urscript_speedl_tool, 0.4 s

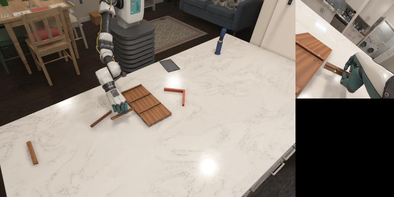R -133 778 749, 17 96 -23, 54 -28 -79, 0, tips 17 35 107, 19 55 108, 6 44 66, -10 41 59, -21 41 54. Base. Camera 832, -1 67 74, 100 1 0

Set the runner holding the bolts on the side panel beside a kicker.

speedl(in_tool([0.013, 0.011, 0.006, -0.03, 0.01, -0.10]), a=5)
rq_move(255)
set_thumb([0.000, 0.000, 0.000])
set_index([0.000, 0.000, 0.000])
set_middle([0.000, 0.000, 0.000])
set_ring([0.000, 0.000, 0.000])
set_little([0.000, 0.000, 0.000])
set_base([0.000, 0.000, 0.000])
